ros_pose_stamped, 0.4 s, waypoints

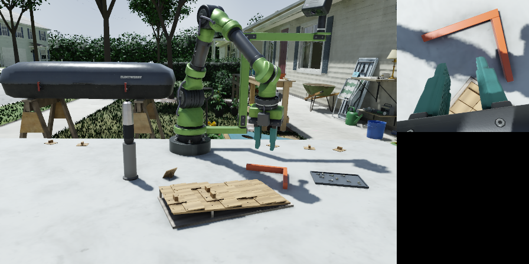R 289 233 106, -13 6 -99, 42 91 0, 34. Camera 1157 4 359, -97 2 -24, 2 100 1
pose: {position: {x: 0.2889, y: 0.2331, z: 0.1065}, orientation: {x: -0.217, y: -0.973, z: -0.016, w: 0.073}}
gripper: {position: 0.0341}

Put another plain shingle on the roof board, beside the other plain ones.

pose: {position: {x: 0.1485, y: 0.3100, z: 0.0984}, orientation: {x: 0.002, y: -0.993, z: 0.000, w: 0.117}}
